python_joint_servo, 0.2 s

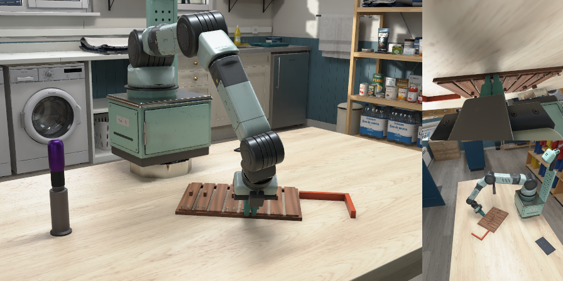R joints 13 75 7 67 8 72 21, 475 -45 788, -50 33 -80, -56 -83 1, 6. Camera 1345 -839 1243, -77 59 -24, 61 79 1
arm.servo_j([0.222, 1.312, 0.130, 1.169, 0.141, 1.251, 0.363])
arm.gripper.move(0.006)

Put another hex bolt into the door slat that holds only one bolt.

arm.servo_j([0.221, 1.314, 0.130, 1.168, 0.141, 1.250, 0.363])
arm.gripper.move(0.000)
